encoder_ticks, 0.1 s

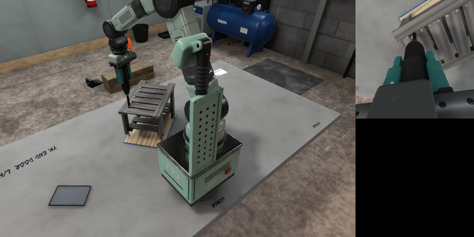R joints -6 18 8 104 -3 59 -5, 431 63 1115, 0 -1 -100, 34 -94 0, 37. Camera -491 473 1644, 63 -48 -61, -62 -79 -2
1985,2251,2143,3233,2011,2714,1996,37

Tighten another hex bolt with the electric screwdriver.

1986,2249,2143,3231,2013,2717,1994,27
